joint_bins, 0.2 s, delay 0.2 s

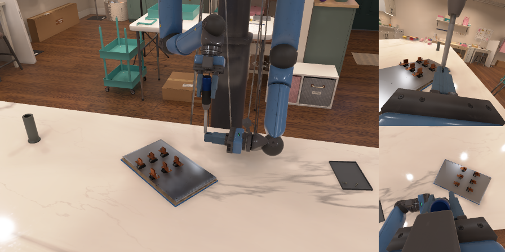R joints -45 -8 129 -22 -97 38, 392 -16 267, 52 1 -85, 0 -100 -1, 35. L joints 0 8 40 90 -90 48, 380 -8 95, 1 -100 0, -100 -1 0, 3. Torso joints 785. Camera 1369 166 747, -83 -20 -52, -24 97 0

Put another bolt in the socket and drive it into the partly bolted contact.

129 128 128 128 129 128 1 128 129 127 128 128 128 15 128
